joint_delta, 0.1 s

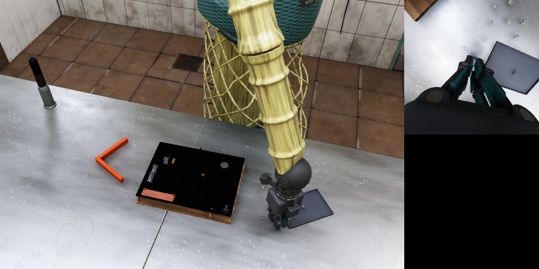R joints 121 29 3 101 138 27 20, 685 -426 793, -5 1 -100, 8 100 1, 7. Torso joints 696. Base. Camera 1094 -893 1762, -60 33 -73, 48 88 0

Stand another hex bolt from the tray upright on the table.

R496499501499499497501501 B500500500
